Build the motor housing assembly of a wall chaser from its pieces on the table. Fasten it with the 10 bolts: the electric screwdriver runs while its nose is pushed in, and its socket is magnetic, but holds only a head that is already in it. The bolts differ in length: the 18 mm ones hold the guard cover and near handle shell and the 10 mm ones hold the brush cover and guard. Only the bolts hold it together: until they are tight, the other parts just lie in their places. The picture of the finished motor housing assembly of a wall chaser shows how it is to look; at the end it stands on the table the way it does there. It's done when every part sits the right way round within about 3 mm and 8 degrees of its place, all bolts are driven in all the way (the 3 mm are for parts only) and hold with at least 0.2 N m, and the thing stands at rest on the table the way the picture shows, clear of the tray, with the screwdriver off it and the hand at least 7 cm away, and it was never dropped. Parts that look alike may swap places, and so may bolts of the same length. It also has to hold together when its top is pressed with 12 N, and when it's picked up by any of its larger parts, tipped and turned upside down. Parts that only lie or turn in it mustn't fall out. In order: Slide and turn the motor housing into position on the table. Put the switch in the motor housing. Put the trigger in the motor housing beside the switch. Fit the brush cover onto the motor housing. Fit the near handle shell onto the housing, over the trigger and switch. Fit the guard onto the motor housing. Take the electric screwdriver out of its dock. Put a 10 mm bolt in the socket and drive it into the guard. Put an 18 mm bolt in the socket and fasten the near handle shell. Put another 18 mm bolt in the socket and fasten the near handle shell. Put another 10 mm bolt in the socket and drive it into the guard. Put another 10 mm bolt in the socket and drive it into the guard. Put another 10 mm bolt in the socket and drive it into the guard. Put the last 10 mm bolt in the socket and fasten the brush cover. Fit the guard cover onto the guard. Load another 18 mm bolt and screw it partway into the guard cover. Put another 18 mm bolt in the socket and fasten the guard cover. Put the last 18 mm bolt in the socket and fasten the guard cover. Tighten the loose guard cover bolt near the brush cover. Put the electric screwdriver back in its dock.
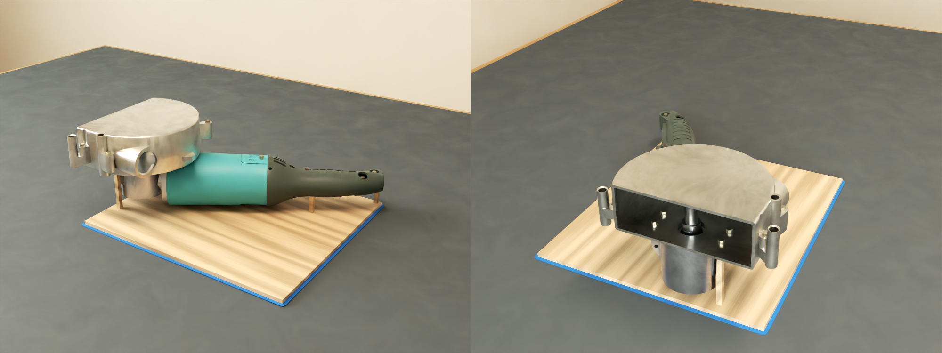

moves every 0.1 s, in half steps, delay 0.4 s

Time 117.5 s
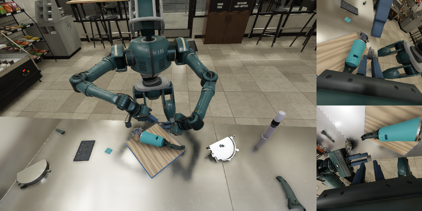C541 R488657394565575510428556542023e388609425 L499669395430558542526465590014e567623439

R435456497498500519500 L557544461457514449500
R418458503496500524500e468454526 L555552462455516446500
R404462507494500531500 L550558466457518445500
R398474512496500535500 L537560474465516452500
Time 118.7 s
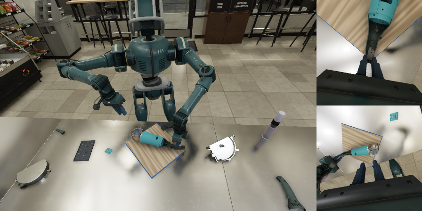C541 R442645398524597503411521540023e369595440 L520697380500600500536500593014e562613436

R470516512499500512500
R486508504 L500500500
R496502502
hold
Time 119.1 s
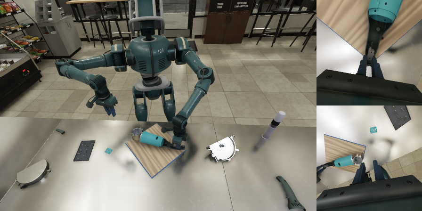C541 R425651404504600501408503539023e363597447 L520701380500600500536500593014e561615435

hold
hold
hold
hold
hold
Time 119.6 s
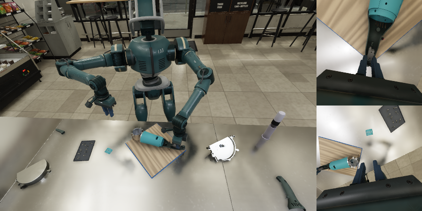C541 R422653405500600500408500539023e362598449 L520701380500600500536500593014e561616435

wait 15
L499504498
L499506498
L499510498
L502510499
L500508500
hold
L500502500
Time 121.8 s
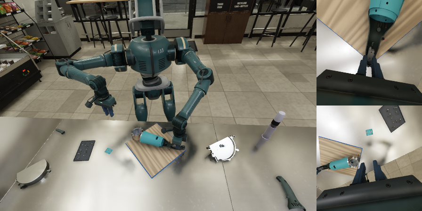C541 R422653405501600500408500539023e362598449 L520702380500600500536500593014e560616435

hold
hold
hold
Le503508503
